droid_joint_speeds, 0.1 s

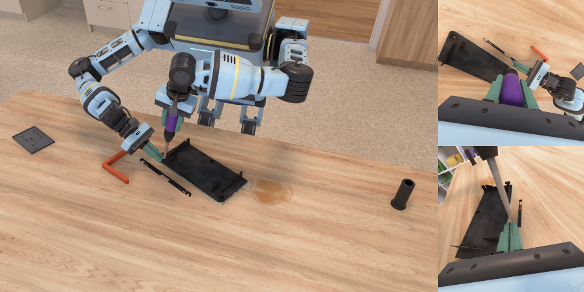R joints 80 50 -66 110 -82 42 -39, 489 -87 78, 14 82 -55, 98 -19 -4, 2. L joints 129 15 -84 86 -75 85 -107, 505 -25 244, -5 -25 -97, 0 -97 25, 34. Torso joints 371. Base. Camera 1341 382 942, -73 -22 -65, -30 95 1

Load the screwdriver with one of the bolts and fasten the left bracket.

[0.01, -0.05, -0.02, -0.03, -0.05, 0.00, 0.04, 1.00, 0.00, 0.00, 0.00, 0.00, 0.00, 0.00, 0.00, 0.77, 0.000, 0.000, 0.000, 0.00]
